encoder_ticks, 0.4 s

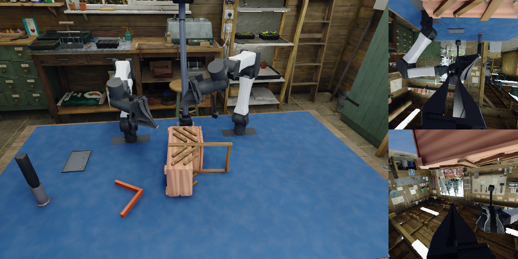R joints 1 -39 138 3 35 -17, 332 -164 248, 55 83 -13, -84 54 -10, 1. L joints 41 -4 91 37 36 -37, 271 -46 303, -16 -93 -33, 97 -22 14, 15. Camera 1113 -134 744, -82 14 -55, 15 99 2
2058,1605,3623,2086,2448,1860,1,2517,2004,3079,2473,2463,1624,15

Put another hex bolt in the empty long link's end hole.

2205,1581,3617,2027,2419,1914,0,2517,2004,3079,2473,2463,1624,15
